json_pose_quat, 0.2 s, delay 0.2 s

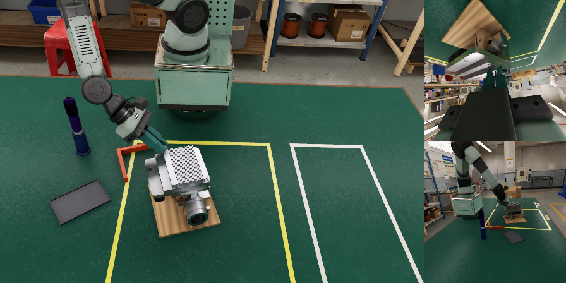R 392 -84 168, 17 70 -69, -97 24 0, 9. Camera 1090 14 869, -72 4 -70, 1 100 5
{"arm": {"position": [0.392, -0.084, 0.168], "rotation": [0.309, -0.568, 0.724, 0.242], "gripper": 0.009}}

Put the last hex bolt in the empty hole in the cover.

{"arm": {"gripper": 0.021}}
